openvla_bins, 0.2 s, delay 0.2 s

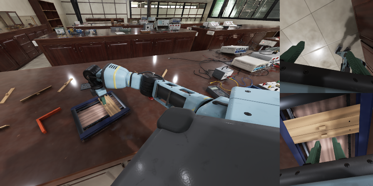R -246 55 622, -1 76 65, 66 49 -57, 31. L -438 545 -57, 0 76 65, 37 -61 70, 110. Base. Head -49 41. Camera 529, 0 -76 -65

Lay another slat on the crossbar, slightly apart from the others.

128 128 128 128 128 128 71 128 128 128 128 128 128 255 110 104 139 128 128
